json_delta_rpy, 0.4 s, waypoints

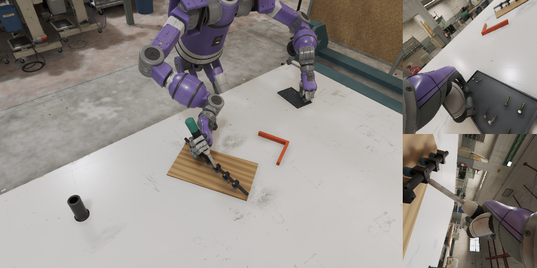R 588 -501 901, 5 -94 -33, 96 -4 27, 0, tips 35 64 103, 20 37 69, 5 36 68, -9 33 62. L 471 227 760, 3 -1 -100, -91 41 -3, 3, tips 17 -34 107, 18 -61 108, 6 -43 74, -10 -40 66. Base. Camera 1148 -800 1596, -61 39 -69, 53 85 1

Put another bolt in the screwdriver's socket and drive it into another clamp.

{"right": {"position": {"x": -6.1, "y": -8.0, "z": 20.8}, "rotation": {"roll": 0.0, "pitch": -0.2, "yaw": -0.1}, "thumb": {"thumb_x": -1.1, "thumb_y": 0.9, "thumb_z": -0.8}, "index": {"index_x": 1.8, "index_y": 8.9, "index_z": -11.2}, "middle": {"middle_x": -0.4, "middle_y": 7.2, "middle_z": -10.8}, "ring": {"ring_x": -0.5, "ring_y": 10.0, "ring_z": -8.0}}, "left": {"position": {"x": -0.2, "y": 0.3, "z": 0.1}, "thumb": {"thumb_x": 0.0, "thumb_y": 0.2, "thumb_z": 0.0}, "index": {"index_x": 0.0, "index_y": -0.1, "index_z": 0.0}, "middle": {"middle_x": 0.0, "middle_y": 0.0, "middle_z": -0.1}, "ring": {"ring_x": 0.0, "ring_y": 0.0, "ring_z": 0.1}}, "base": {"forward": 0.1, "left": 0.1, "turn_left": 0.0}}
